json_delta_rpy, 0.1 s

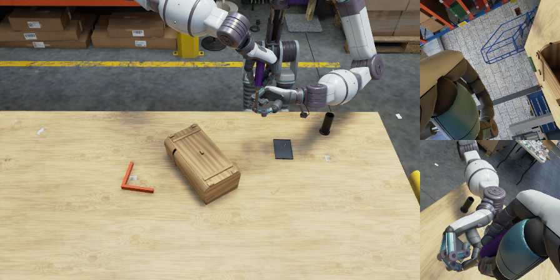R 501 -143 408, 2 -3 -100, -18 98 -3, 19, tips 22 38 154, 33 76 155, 9 78 155. L 505 -147 266, 64 -76 -12, 75 65 -14, 0, tips 24 -49 133, 28 -66 135, 9 -54 87. Base. Camera 1587 -331 1260, -68 1 -73, 1 100 1

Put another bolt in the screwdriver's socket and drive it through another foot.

{"right": {"position": {"x": -0.7, "y": -0.3, "z": -1.8}, "grip": 0.04}}
